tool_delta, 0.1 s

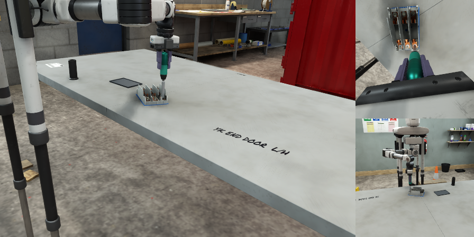R -46 289 1270, -1 100 0, 87 1 49, 30. Base. Camera 1210, 2 38 92, 100 -4 0

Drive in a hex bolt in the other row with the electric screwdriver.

R501501505500500500470 B500500500
